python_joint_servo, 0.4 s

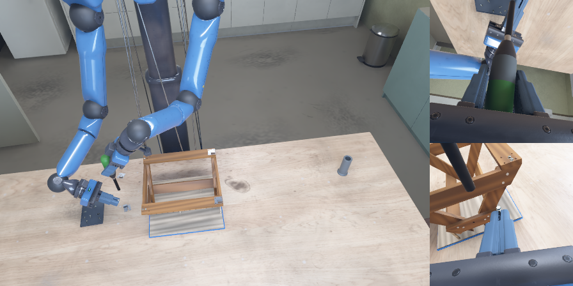R joints 29 13 62 62 -95 70, 497 -223 936, 23 87 -43, 97 -26 0, 2. L joints -34 26 91 34 -93 -48, 479 -207 1128, -4 -64 -76, 100 -3 -2, 38. Torso joints 832. Base. Camera 1253 102 2051, -67 7 -74, 13 99 -3
right.servo_j([0.508, 0.230, 1.075, 1.080, -1.662, 1.222])
right.gripper.move(0.002)
left.servo_j([-0.599, 0.460, 1.583, 0.587, -1.622, -0.833])
left.gripper.move(0.038)
torso.move(0.832)
base.move(0.000, 0.000, 0.000)

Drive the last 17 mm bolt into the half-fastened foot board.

right.servo_j([0.508, 0.229, 1.078, 1.080, -1.663, 1.222])
right.gripper.move(0.000)
left.servo_j([-0.596, 0.478, 1.459, 0.580, -1.511, -0.891])
left.gripper.move(0.029)
